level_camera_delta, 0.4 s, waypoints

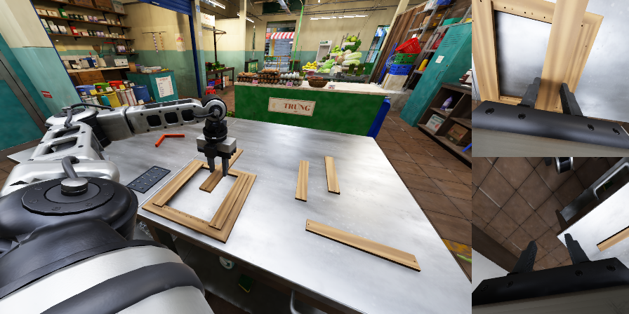R 440 279 -47, 0 100 0, -64 0 77, 54. L -57 332 423, 1 100 0, 91 -1 -41, 38. Base. Head 47 33. Camera 1211, 0 55 84, 100 0 0

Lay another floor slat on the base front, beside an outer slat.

R500500500 L378478491499497501490 B500500500
